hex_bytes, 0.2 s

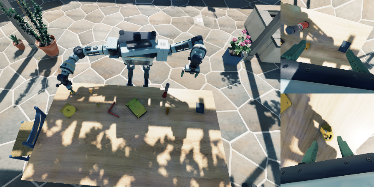R -730 1369 841, 1 100 -1, -65 1 76, 52. L 433 1070 803, 0 100 0, 100 0 -6, 110. Base. Camera 2187, 0 86 50, 100 0 0

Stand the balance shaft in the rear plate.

7F38108CC80080080085D800800800800800800000800800800
